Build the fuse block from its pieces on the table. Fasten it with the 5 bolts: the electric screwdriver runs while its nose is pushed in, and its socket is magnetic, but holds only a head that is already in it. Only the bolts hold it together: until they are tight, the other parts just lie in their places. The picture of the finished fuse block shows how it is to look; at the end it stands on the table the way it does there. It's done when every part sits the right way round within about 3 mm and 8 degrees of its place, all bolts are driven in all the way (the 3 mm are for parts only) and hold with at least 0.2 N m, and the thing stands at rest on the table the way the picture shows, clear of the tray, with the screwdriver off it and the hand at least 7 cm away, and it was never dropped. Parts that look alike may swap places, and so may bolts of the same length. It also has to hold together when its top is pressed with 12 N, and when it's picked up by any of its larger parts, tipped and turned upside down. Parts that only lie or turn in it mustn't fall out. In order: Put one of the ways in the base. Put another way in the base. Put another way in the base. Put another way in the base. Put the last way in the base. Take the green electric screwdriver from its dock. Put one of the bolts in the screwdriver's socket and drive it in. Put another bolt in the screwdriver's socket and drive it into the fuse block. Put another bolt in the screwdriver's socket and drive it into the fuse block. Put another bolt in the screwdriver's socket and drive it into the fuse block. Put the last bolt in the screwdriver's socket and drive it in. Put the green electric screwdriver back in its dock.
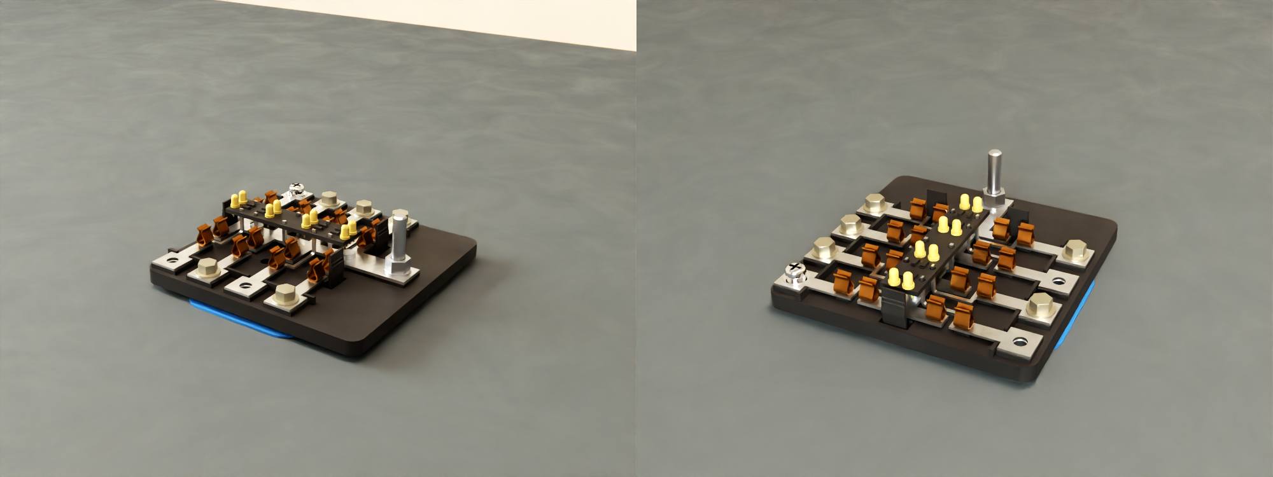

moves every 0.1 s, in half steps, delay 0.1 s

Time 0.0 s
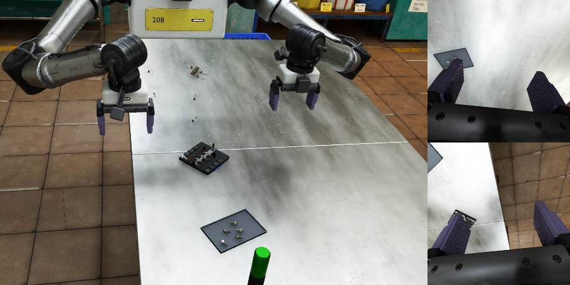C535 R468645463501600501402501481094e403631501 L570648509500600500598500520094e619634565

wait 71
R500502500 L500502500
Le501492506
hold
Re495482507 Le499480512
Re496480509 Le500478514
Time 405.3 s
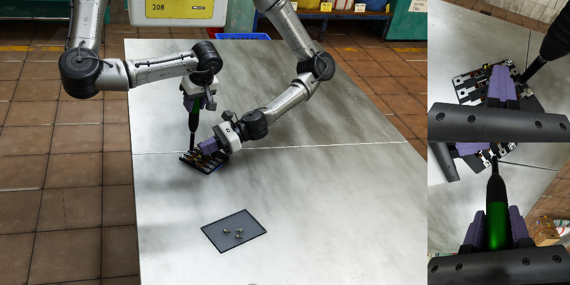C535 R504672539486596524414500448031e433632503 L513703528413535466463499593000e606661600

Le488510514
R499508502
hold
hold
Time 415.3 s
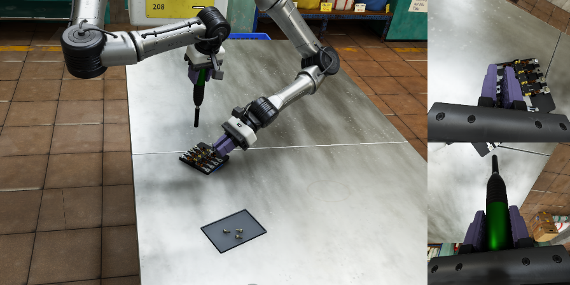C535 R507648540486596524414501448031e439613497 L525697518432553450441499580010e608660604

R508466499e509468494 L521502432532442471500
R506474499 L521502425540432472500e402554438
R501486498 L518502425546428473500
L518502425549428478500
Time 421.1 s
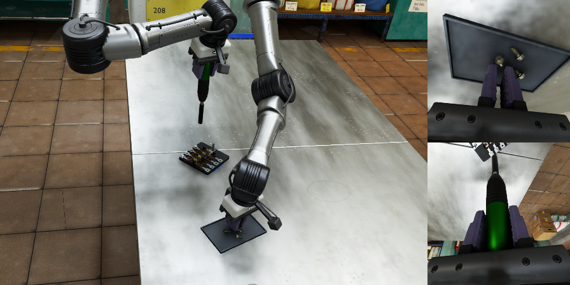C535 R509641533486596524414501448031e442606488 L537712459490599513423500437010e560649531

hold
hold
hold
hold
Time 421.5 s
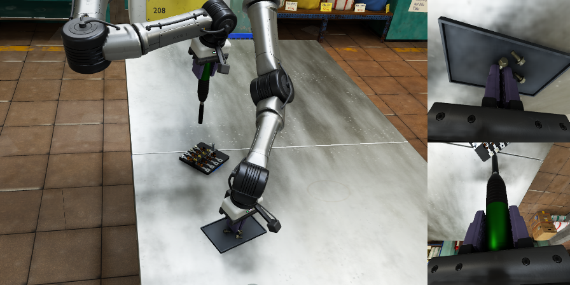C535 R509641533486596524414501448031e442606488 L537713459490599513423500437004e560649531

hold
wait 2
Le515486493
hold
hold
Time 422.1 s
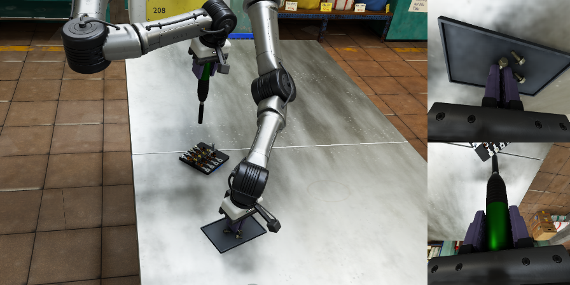C535 R509641533486596524414500448031e442606488 L537713459490599513423501437004e561648530

hold
hold
hold
hold
hold
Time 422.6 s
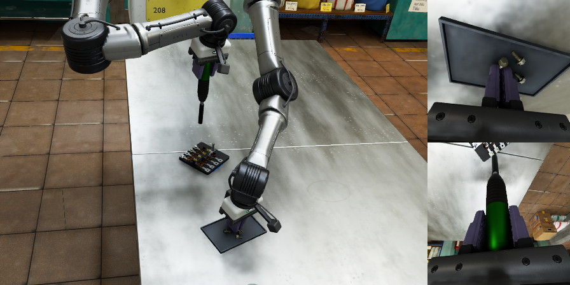C535 R509641533486596524414501448031e442606488 L537713459490599513423500437004e561647530

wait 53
L500500500500500500515
L500500500500500500505
hold
L501500498
L503500495
hold
L502500497500500500495
hold
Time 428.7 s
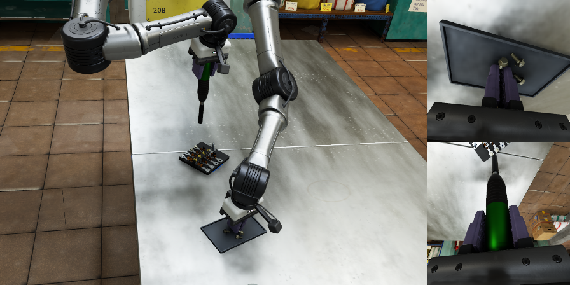C535 R509641533486596524414500448031e442606488 L538713458490599513423500437005e561646529

hold
hold
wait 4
Le512490494
hold
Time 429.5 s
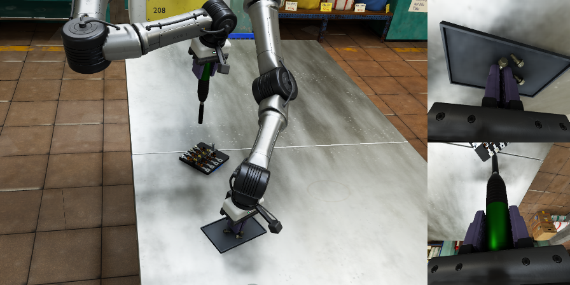C535 R509641533486596524414501448031e442606488 L537713458490599513423500437004e562646529

hold
hold
hold
hold
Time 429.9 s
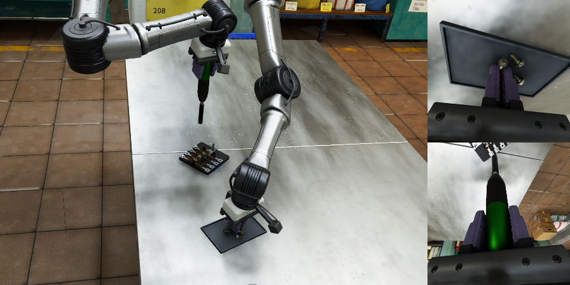C535 R509641533486596524414500448031e442606488 L538713458490599513423500437004e562645528

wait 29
L500500500500500500514
L500500500500500500505
hold
hold
hold
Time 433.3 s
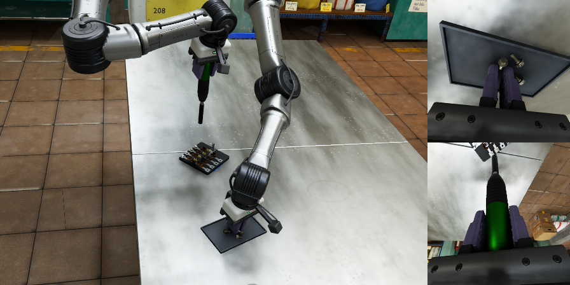C535 R509641533486596524414501448031e442606488 L538713458490599513423500437008e562645529

hold
hold
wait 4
Le505492496
hold
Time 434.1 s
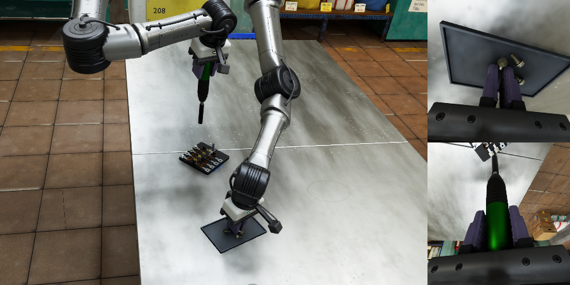C535 R509641533486596524414501448031e442606488 L538713458490599513423500437008e562645529

hold
hold
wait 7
L501500498
L503500495
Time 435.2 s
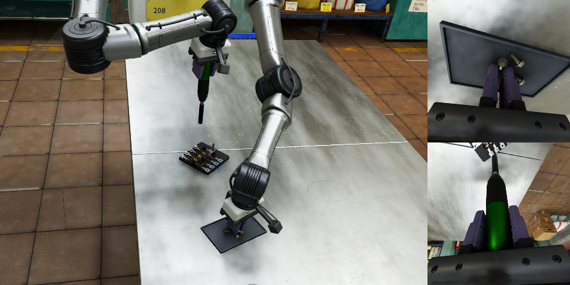C535 R509641533486596524414501448031e442606488 L538713458490599513423500437008e563644528

hold
L502498497500500500492
hold
hold
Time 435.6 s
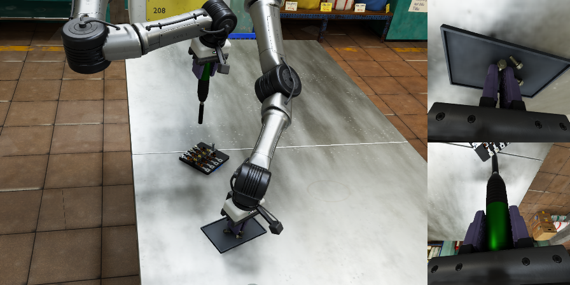C535 R509641533486596524414501448031e442606488 L538713457490599513423500437008e562643528

hold
hold
hold
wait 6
Le508490496
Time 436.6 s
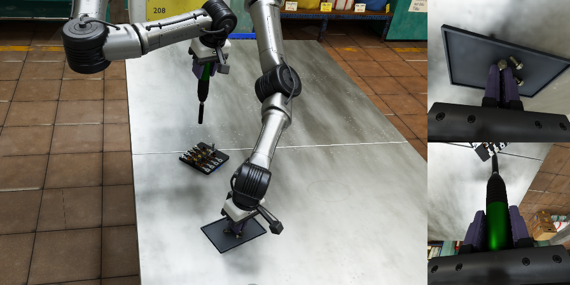C535 R509641533486596524414501448031e442606488 L538713457490599513423500437004e563643528

hold
hold
hold
hold
hold
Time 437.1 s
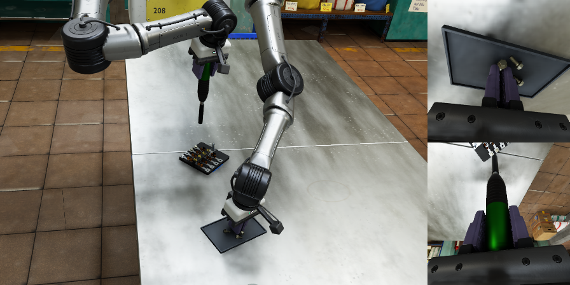C535 R509641533486596524414501448031e442606488 L538713457490599513423500437004e564642527

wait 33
Le506490495
Le510478490
L500500500e512472486
Le510470485
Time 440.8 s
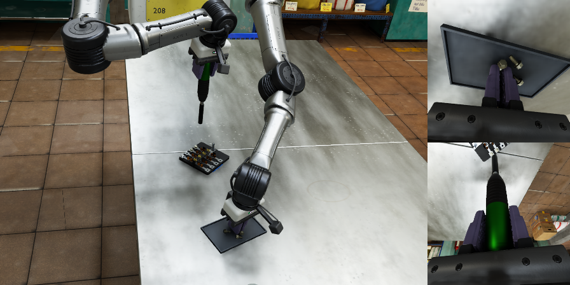C535 R509641533486596524414501448031e442606488 L538713457490599513423500437004e565640526

Le508470486
Le505470486
Le503470485
Le500470486
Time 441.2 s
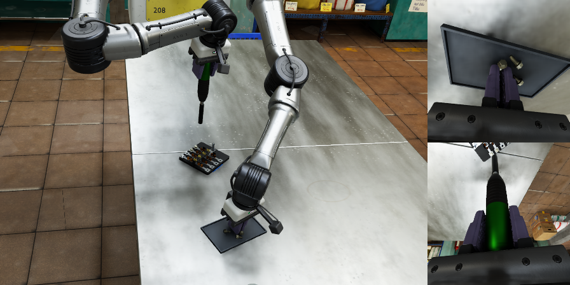C535 R509641533486596524414501448031e442606488 L538713457490599513423500437004e566634523

Le498470486
Le493472485
Le493472485
Le490472486
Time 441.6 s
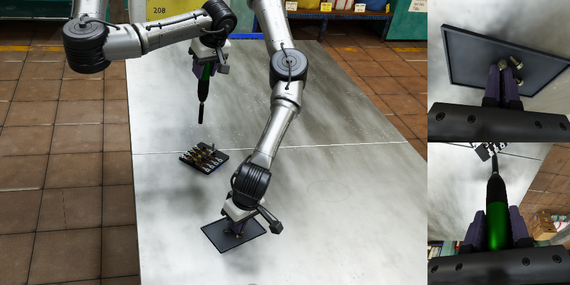C535 R509641533486596524414501448031e442606488 L538713457490599513423500437004e566628520

Le488472486
Le485474487
Le484476489
Le481476489
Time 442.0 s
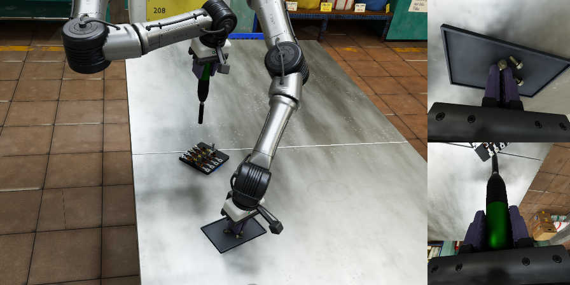C535 R509641533486596524414500448031e442606488 L538713457490599513423500437004e563622517

Le480478491
hold
hold
hold
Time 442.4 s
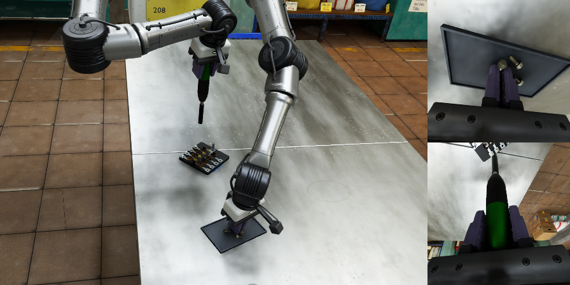C535 R509641533486596524414501448031e442606488 L538713457490599513423500437004e560618515

hold
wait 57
L500492500
L500478500
L502460501493512495500
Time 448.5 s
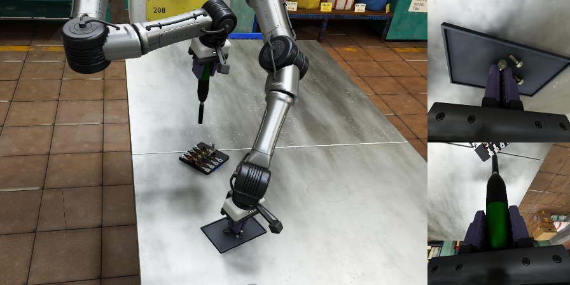C535 R509641533486596524414501448031e442606488 L538712457490599513423500437004e560618515

L501448506485530490500e542432493
L497446515473552486500e559428500
L492452526464568485500e567436508
L490462532456580486500e576452517
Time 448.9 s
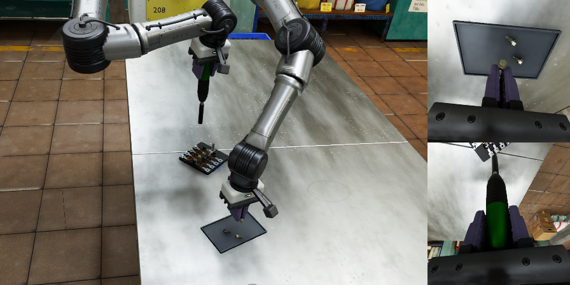C535 R509641533486596524414501448031e442606488 L538702459499600500409500459004e568606514

L487474535452582491500e585482528
L485480538451584500500e603516545
L485480538453582508500e608538559
R503498492 L489486536454584514500
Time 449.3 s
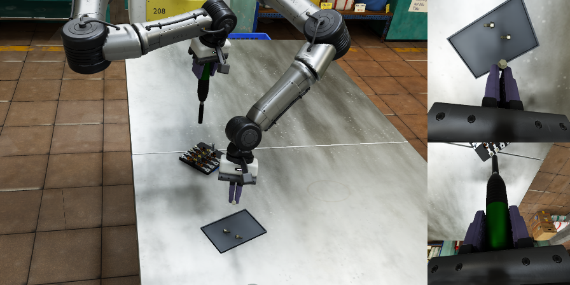C535 R509641533486596524414501448031e442607488 L534695468491593465403499523004e591603523

R508494481 L489490536455584519500e589538568
R515490462 L489492536459584527500e578538567
R522488444e500474497 L490494539463582532500
R528486432e503454495 L490494539468578536500
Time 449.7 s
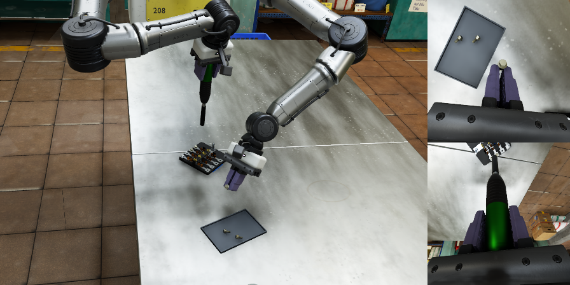C535 R511640527486596524414501448031e442606488 L532693475457578455427499568004e604608533

R530484423 L487492535474574538500
R533484415 L490492535481570538500e469470468
R535480412 L490490539487566535500
R537482409 L492494539495552528500
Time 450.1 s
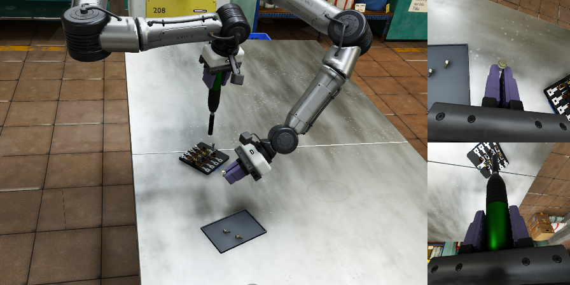C535 R519636509486596524414501448031e445598488 L530691484417553479476500597004e602603531

R537486406 L492496529498536520500
R535492412 L496496517499520512500
R530504426 L498498506499510504500
R521516449 L499500502
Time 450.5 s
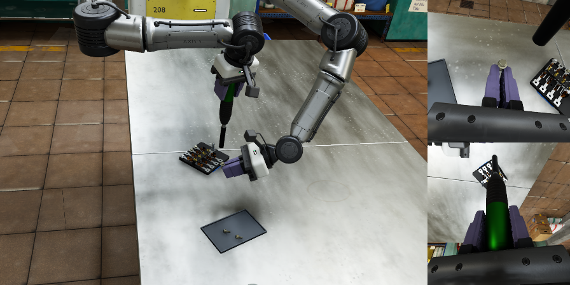C535 R526635492486596524414501448031e451596489 L529690488410544494493499600004e599604528

R510524475
R503520492
hold
L501500498
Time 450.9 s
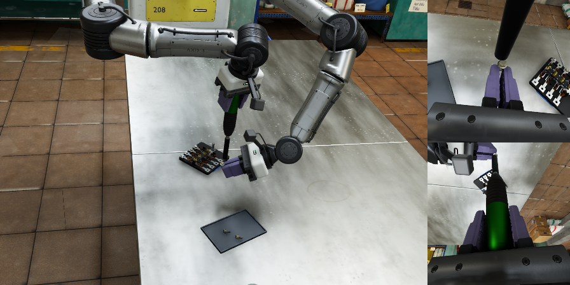C535 R527639489486596524414501448031e453598489 L528690489410544495494499600004e599604528

hold
R500498500
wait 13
R500500500
R497506505
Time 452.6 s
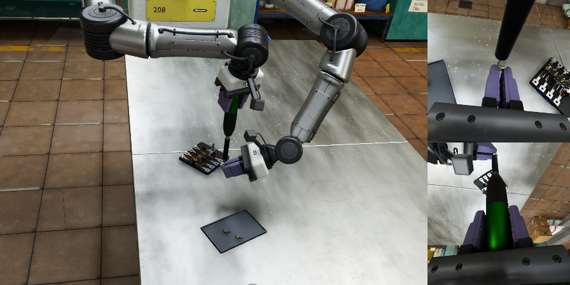C535 R527639489486596524414501448031e453598489 L529690488410544494494500600004e599604528

R494514508
R495518507
R498516503
R500508500
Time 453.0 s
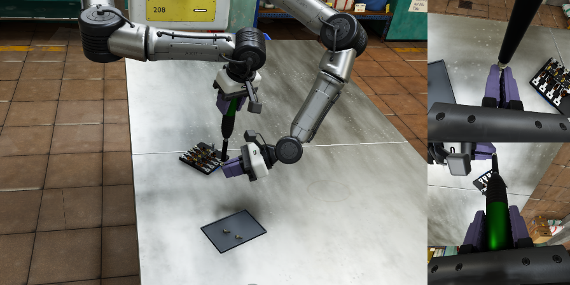C535 R526642490486596524414500448031e452599489 L528690488410544494494500600004e599604528

hold
L500498500
hold
Re500510500
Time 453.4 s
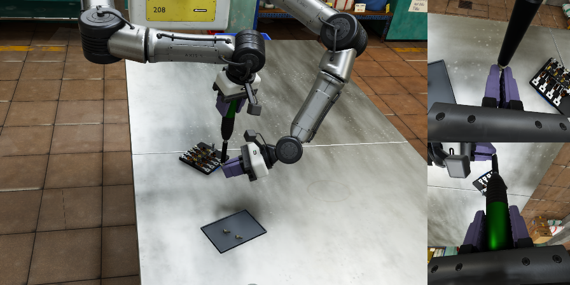C535 R526643490486596524414501448031e452600489 L529690488410544494494500600004e599603528

hold
hold
hold
hold
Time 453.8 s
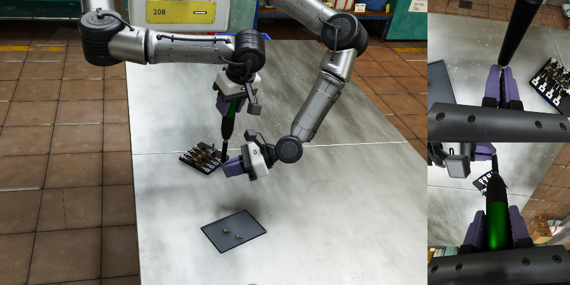C535 R526643490486596524414501448031e452601489 L529690488410544494493500600004e600604528

R500500500
hold
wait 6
R501500498
R500502500498500499500
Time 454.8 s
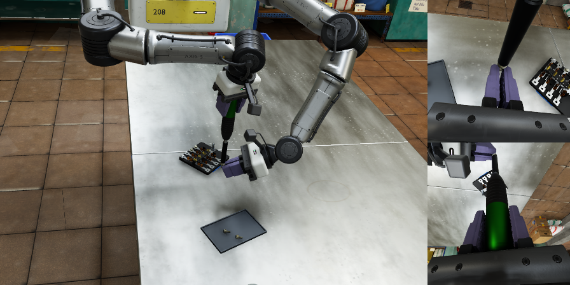C535 R526643490486596524414501448031e452602489 L529690488410544494494500600004e600604528

R500504500
R500504500
R501506498
R500508500
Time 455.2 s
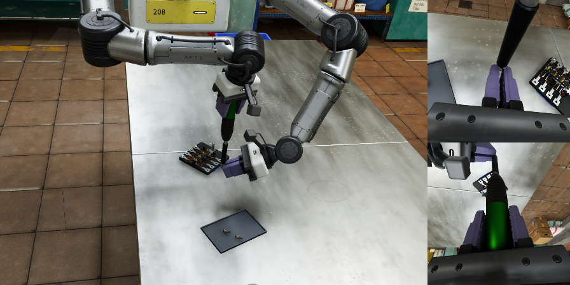C535 R526644490486596523414501448031e452602489 L529690489410544494494500600004e600604528

R500508500
hold
hold
L501496498
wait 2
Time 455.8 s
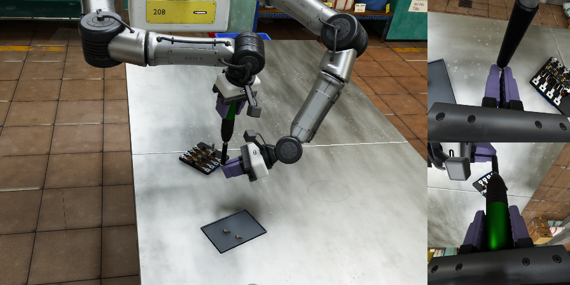C535 R526644490486596523414500448031e452602489 L529690488411544494494500600004e600604528

hold
hold
hold
Re504554508
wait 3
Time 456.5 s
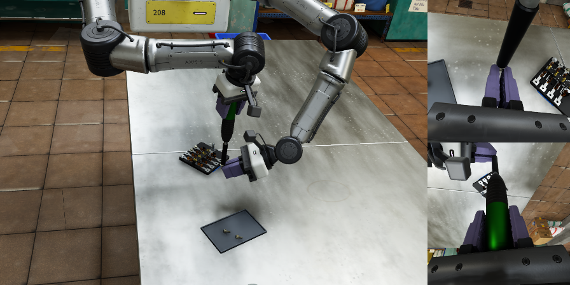C535 R526644490486596523415501448031e452609490 L529690489411544495494499600004e600604528

hold
hold
hold
hold
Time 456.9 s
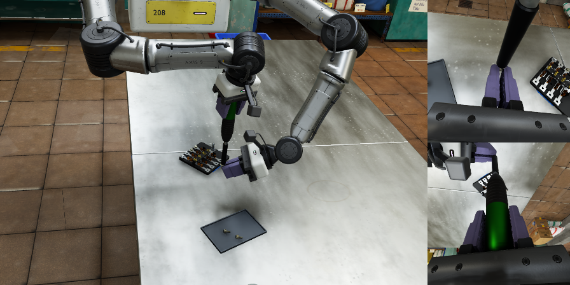C535 R526644490486596523415500448031e452609490 L529690488411544494494500600004e600604528

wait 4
R500502500
R500494500
R500486500
R501480496
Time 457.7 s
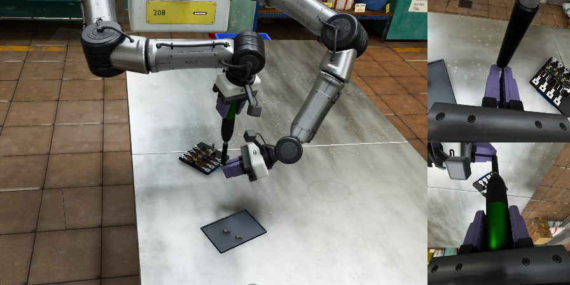C535 R526644490486596523414500448031e453608490 L528690488410544494494500600004e600604528

R503476492
R506476492
R505480493
L500502500
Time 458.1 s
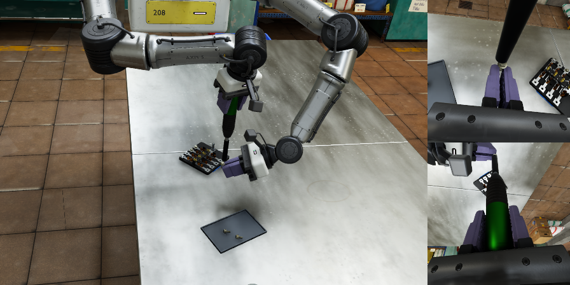C535 R527640489487596523414501448031e453606490 L529690488410544494494500600004e600604528

hold
hold
hold
Re504518505
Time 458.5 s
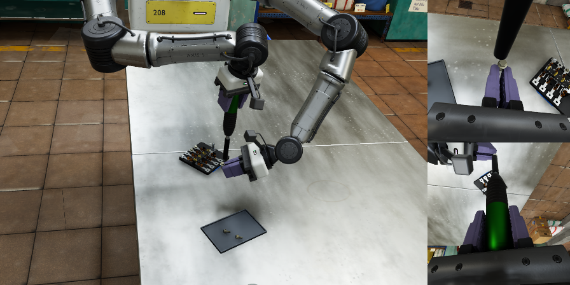C535 R527639489487596523414501448031e454606490 L529690488410544494494500600004e600604528

hold
hold
hold
hold
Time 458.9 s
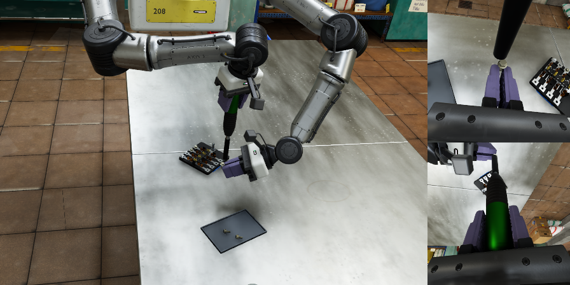C535 R527639489487596523414501448031e454608491 L529690488410544494494500600004e600604528

hold
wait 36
Re498492499
Re495468494
Re491448491
